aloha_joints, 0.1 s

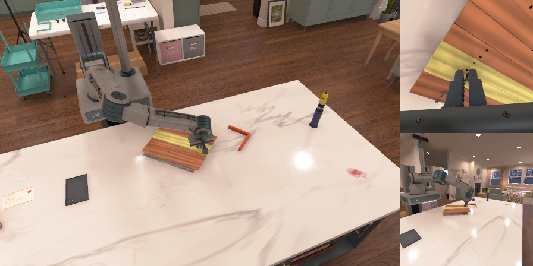R joints 0 85 67 81 -59 70 -103, 463 362 67, -34 6 -94, -11 -99 -2, 6. Torso joints 597. Base. Camera 1300 31 1047, -66 26 -70, 38 92 -1
[-0.005, 1.489, 1.162, 1.417, -1.037, 1.217, -1.800, 0.06, 0.597, 0.000, 0.000, 0.000]

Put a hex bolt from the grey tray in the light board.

[-0.011, 1.491, 1.152, 1.419, -1.044, 1.211, -1.792, 0.00, 0.597, 0.000, 0.000, 0.000]
